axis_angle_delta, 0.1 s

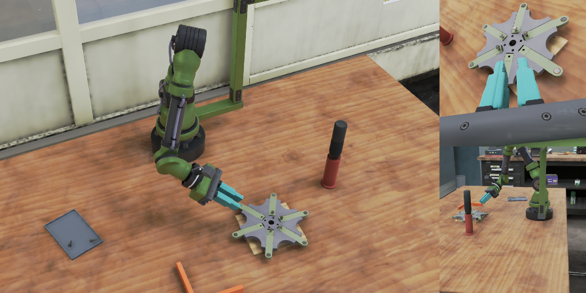R 359 12 92, 50 68 -53, 70 -68 -21, 16. Camera 1294 -541 1290, -65 35 -68, 45 89 3

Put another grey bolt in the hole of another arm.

position: -1.3 -4.6 0.2; rotation: -0.20 0.88 -0.42 9.4
